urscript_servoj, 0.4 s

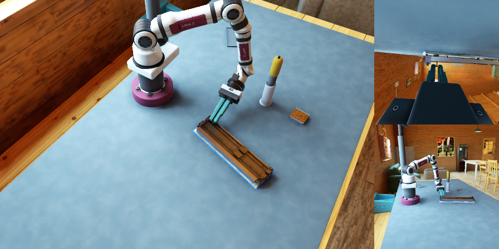R joints -36 67 101 -81 96 -38, 302 -14 43, -1 -96 -29, 100 -2 2, 6. Camera 606 -670 946, -33 51 -80, 84 55 0
servoj([-0.6214, 1.1646, 1.7668, -1.4101, 1.6830, -0.6629])
rq_move(235)

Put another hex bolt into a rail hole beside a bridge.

servoj([-0.6210, 1.1678, 1.7643, -1.4085, 1.6792, -0.6614])
rq_move(255)
